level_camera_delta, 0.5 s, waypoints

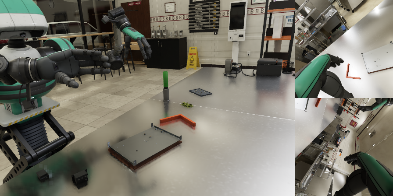R -150 113 529, 87 12 -48, 50 -12 86, 96, tips 15 -12 123, 21 106 124, 4 106 125, -13 107 122, -28 104 102. L -63 132 1004, 0 100 0, -84 0 54, 96, tips 15 12 123, 21 -106 124, 4 -106 125, -13 -107 122, -28 -104 102. Base. Camera 484, -2 32 95, 100 6 0

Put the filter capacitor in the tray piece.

R425576431593546553500t500500500i500500500m500500500r500500500l500500500 L500500500
